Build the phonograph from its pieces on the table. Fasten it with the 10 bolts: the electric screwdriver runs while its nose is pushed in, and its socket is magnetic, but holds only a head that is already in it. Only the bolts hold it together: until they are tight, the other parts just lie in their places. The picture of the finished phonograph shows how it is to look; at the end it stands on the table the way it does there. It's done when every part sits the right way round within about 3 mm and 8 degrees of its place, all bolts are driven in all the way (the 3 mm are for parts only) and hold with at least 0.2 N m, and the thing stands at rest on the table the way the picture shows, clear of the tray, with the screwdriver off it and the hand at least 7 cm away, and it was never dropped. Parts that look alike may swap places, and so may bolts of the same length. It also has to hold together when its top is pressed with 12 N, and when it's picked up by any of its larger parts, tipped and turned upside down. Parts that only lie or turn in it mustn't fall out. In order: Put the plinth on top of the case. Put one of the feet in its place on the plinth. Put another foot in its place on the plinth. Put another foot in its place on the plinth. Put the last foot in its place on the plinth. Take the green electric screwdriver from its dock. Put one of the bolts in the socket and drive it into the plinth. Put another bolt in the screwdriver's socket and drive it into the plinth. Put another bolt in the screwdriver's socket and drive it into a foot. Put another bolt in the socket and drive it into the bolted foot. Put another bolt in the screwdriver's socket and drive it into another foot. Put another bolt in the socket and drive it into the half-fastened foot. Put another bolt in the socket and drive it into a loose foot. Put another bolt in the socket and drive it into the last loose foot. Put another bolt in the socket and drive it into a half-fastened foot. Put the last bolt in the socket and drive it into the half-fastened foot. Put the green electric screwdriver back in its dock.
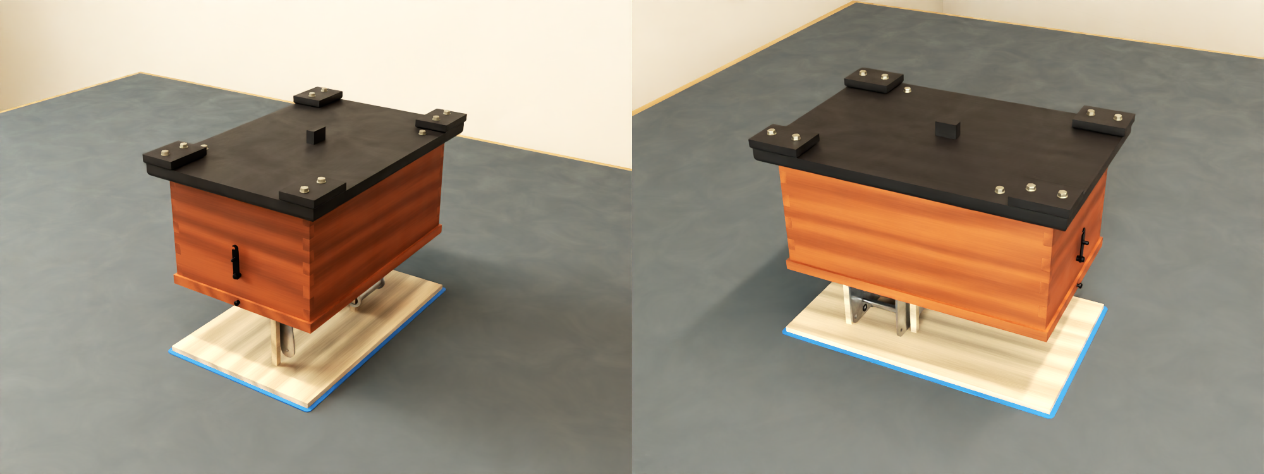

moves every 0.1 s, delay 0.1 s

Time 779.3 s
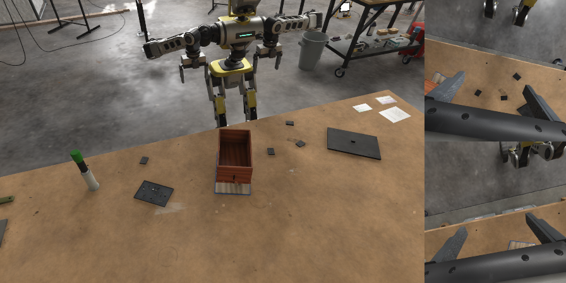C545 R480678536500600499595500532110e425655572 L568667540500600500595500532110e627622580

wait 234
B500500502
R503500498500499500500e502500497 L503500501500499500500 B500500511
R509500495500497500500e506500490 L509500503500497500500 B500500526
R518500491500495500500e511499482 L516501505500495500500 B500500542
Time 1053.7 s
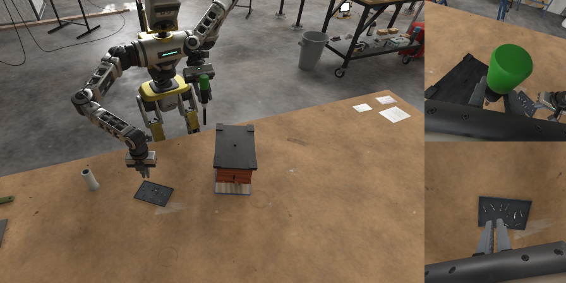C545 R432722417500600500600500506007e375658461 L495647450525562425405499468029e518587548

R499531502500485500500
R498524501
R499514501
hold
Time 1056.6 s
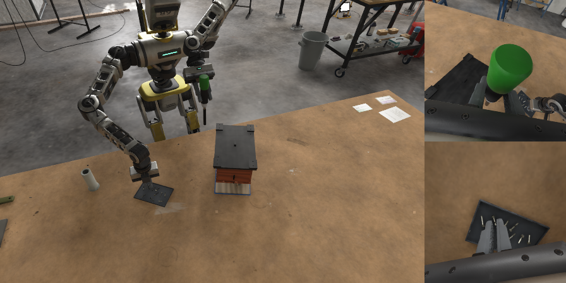C545 R431741418500600500595500530007e378666462 L496647450525562425405499468029e518587548

R500506500
R500503500
hold
R500500500500500500497
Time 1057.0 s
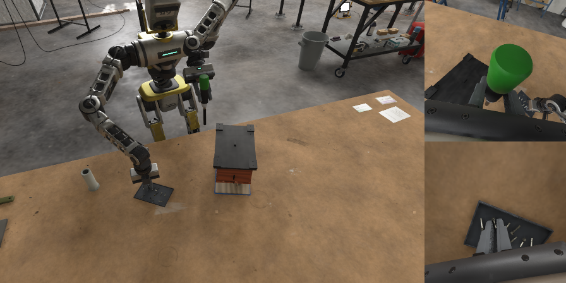C545 R431743418500600500595500530007e378667462 L496647450525562425405499468029e518587548

hold
hold
R500500500500500500497
hold
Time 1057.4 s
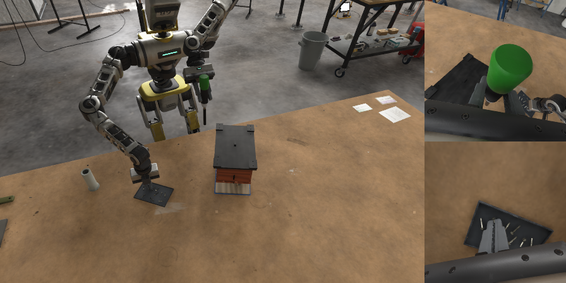C545 R431743418500600500595500530002e378667462 L496647450525562425405499468029e518587548

hold
R500500500500500500505
hold
hold
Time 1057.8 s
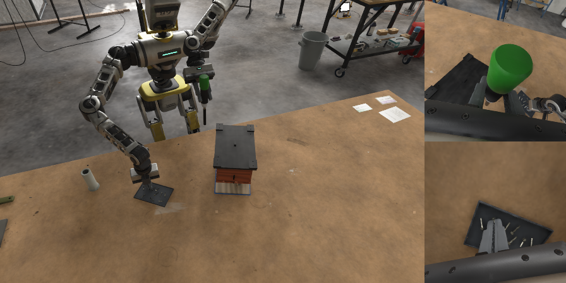C545 R431743418500600500595500530002e379667462 L495647450525562425405499468029e518587548

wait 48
R500494500 L500506500
R500484500 L500515500
R509476505503503497500 L500519500
R521473513507508493500 L499517500
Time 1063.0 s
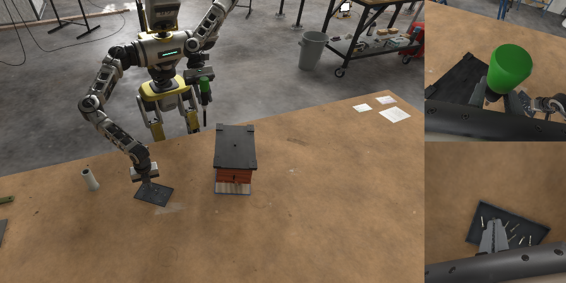C545 R431740418500600500595500530002e378665462 L496650449525562425405499468029e518588546

R531474519512512489500 L499512501
R538475523517516486500
R539477524521518485500
R538478524523518486500 L500499500
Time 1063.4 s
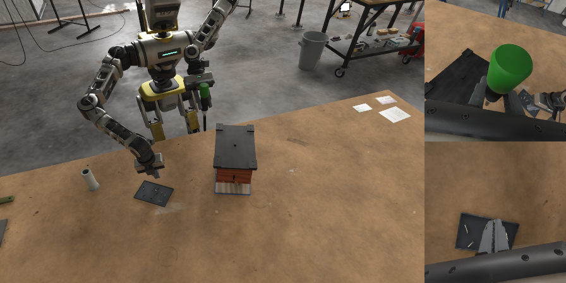C545 R444728426517597516598482511002e379664462 L495655450525562425405499468029e517589544

R535478521524517487500
R533479520525516488500
R531480518527515489500
R531481518528514490500
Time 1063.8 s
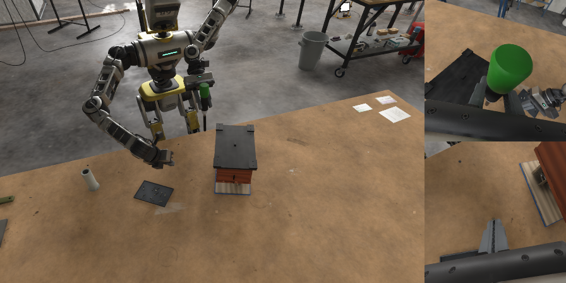C545 R460719435542581541590465476002e383667462 L495655449525562425405499468029e517589544

R531480517528513491500
R531478517529512492500
R532477519530510492500
R533477520530508493500e518512505
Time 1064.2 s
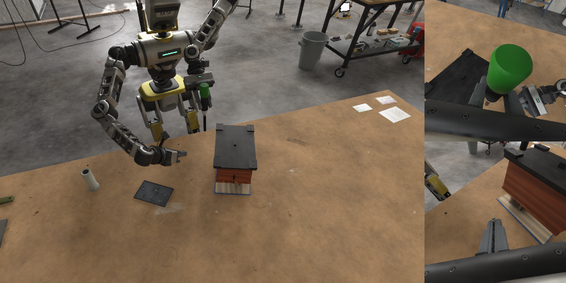C545 R474710443562551559577471444002e390673463 L495655449525562425405499468029e517589544

R535475520529506494500
R535474519526504495500
R529479515520502496500
R520485510513501497500
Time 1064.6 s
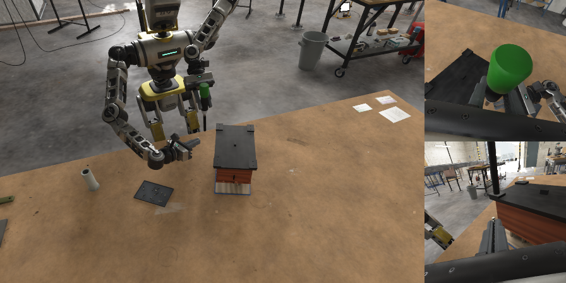C545 R489699451571517568570492429002e400678465 L495655449525562425405499468029e517589544

R511491506507501498500
L501499500
R500499500
hold
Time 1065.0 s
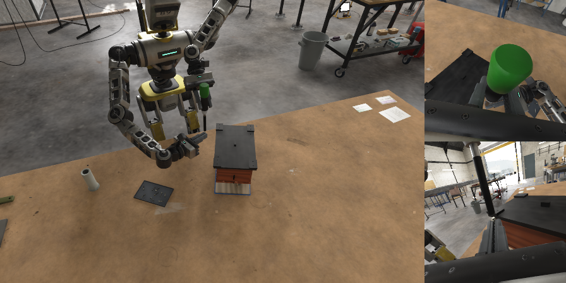C545 R495695454573505568569500427002e403680466 L496655449525562425405499468029e517589544

hold
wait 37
L499500501
L499501501
L500503500
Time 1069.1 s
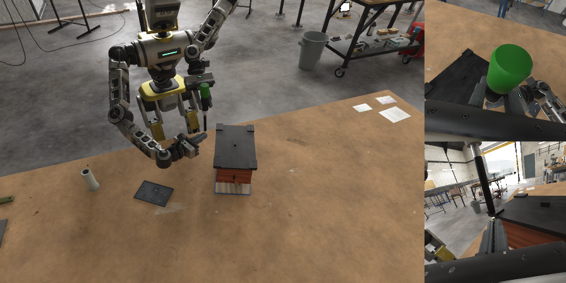C545 R494695454573506568569500427002e403680466 L496655449525562425405499468029e518589544

L500504500
L500504501
L500503501
L500503500
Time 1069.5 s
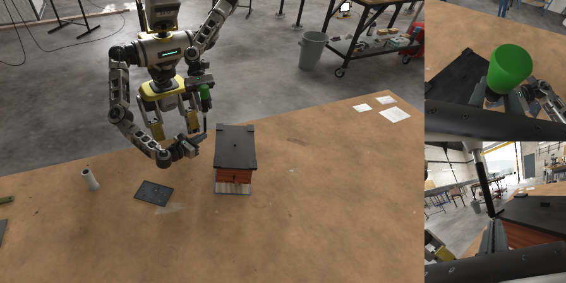C545 R494695454573506568569500427002e403680466 L496657449525562425405499468029e518589543

L500503500
L500503501
L500504501
L500505501
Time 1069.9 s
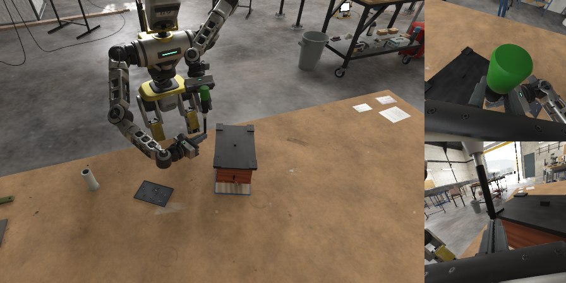C545 R494695454573506568568500427002e403680466 L496658449525561425405499468029e518590543

L500505500
L500505500
L500505500
L500506500
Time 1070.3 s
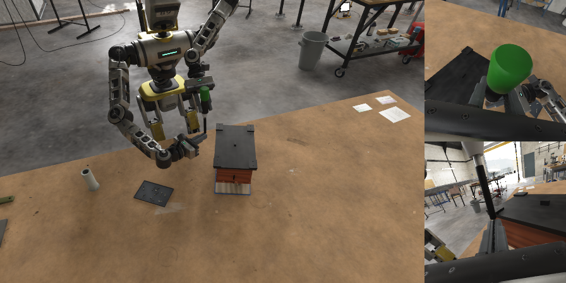C545 R494695454573506568568500427002e403680466 L496659450525561425405499468029e518590543

L499506500
L499506500
R500497501
hold
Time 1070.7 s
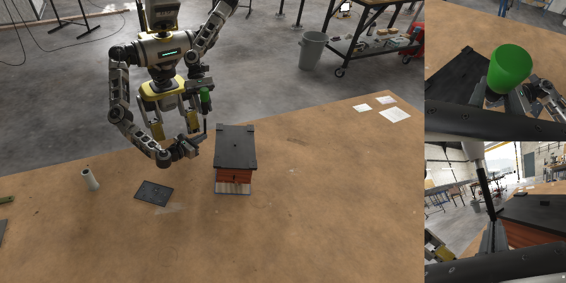C545 R494695454573507568568500427002e403680466 L495660449525561425405499468029e518591542

L500501500
L500497500
L500496500
L500497500
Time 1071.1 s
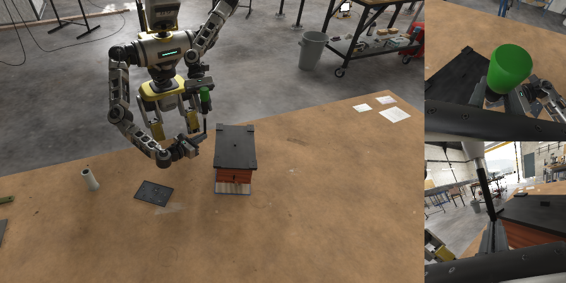C545 R494695454573506568568500427002e403680466 L496659449525561425405499468029e518590542

hold
hold
hold
hold
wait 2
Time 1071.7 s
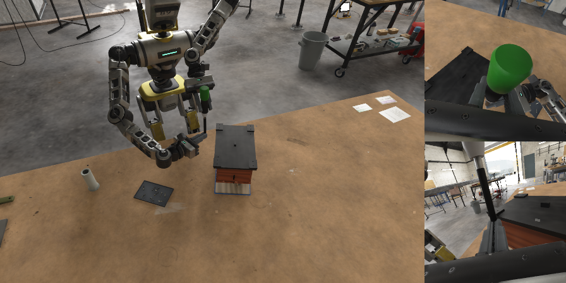C545 R494694454573506568569499427001e403680466 L496659449525562425405499468029e518590543

hold
hold
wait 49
R500500500500500500514
R500500500500500500508
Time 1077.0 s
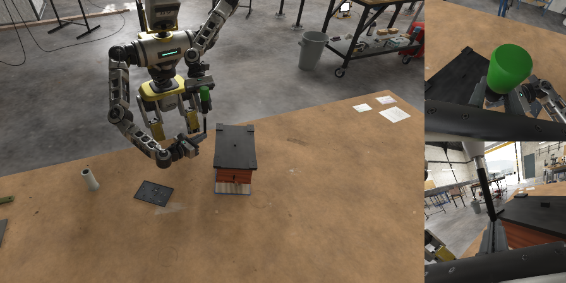C545 R494695454573506568568500427001e403680466 L496659449525562425405499468029e518590543

R500500500 L500499500
R495502495 L500493500
R487504488499500501500 L501485500
R478511479490499504500 L512482501
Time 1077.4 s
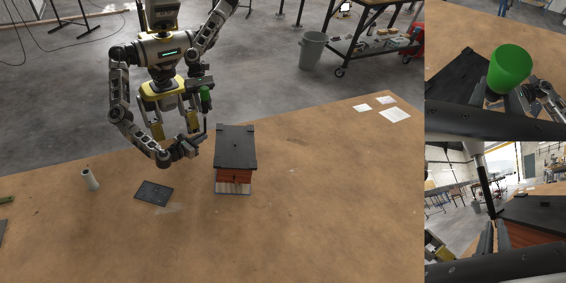C545 R494695453573506568568500427009e403680466 L496658449525562425405499468029e518590543

R472520472479498507500 L526485503e525504514
R471525469472497510500 L538490505
R471527470469495512500 L543495506e539515517
R471525473469493513500 L544496506
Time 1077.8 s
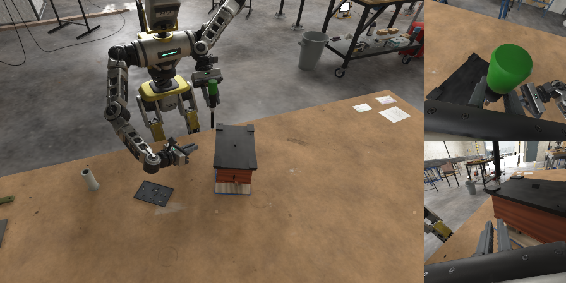C545 R482703442569531565571487431009e401674463 L506652450525562425405499468029e527591549

R473523475470492513500 L545498506e537521518
R473520476470490514500 L545498505
R473519476470489515500 L546499504e528520518
R473519475472488516500 L543498504499501499500e526521516
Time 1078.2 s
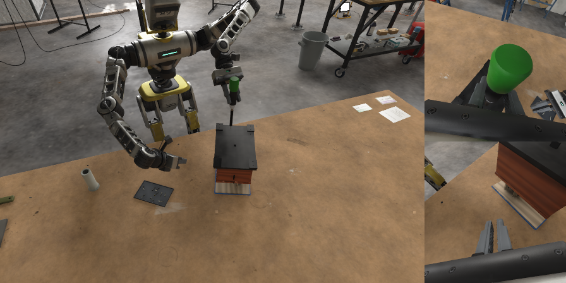C545 R470713431551570549583475450009e397666460 L526651453525562425405499468029e543599556

R471519473473487517500 L539498503
R469520470474486517500 L530499503500500500500
R467522468476485518500 L520499503
R468525469480487517500 L510499502
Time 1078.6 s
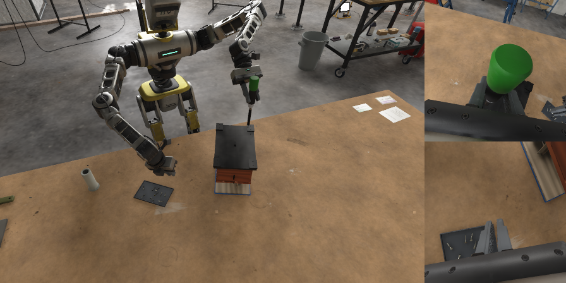C545 R457722419523595521596482477009e395660459 L543651454524561425405500469029e552607563

R473528473484490515500
R483528483491494509500
R493524494497497503500
R499515500
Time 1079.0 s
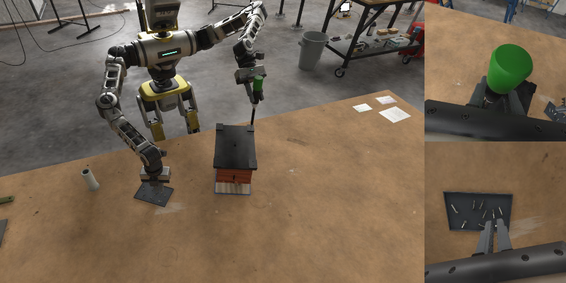C545 R446733407500600500600500495009e398661459 L545651454524561425405500469029e553607564

hold
hold
hold
hold
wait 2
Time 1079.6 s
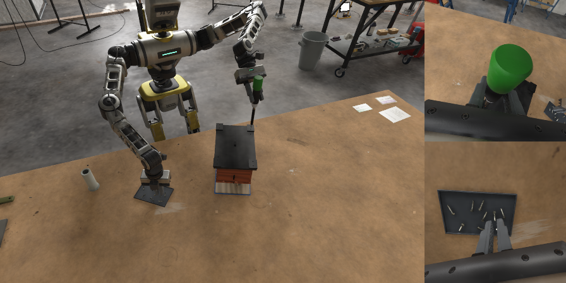C545 R445737407500600500600500496009e399663460 L545651454524561425405500469029e553607564

hold
hold
hold
hold
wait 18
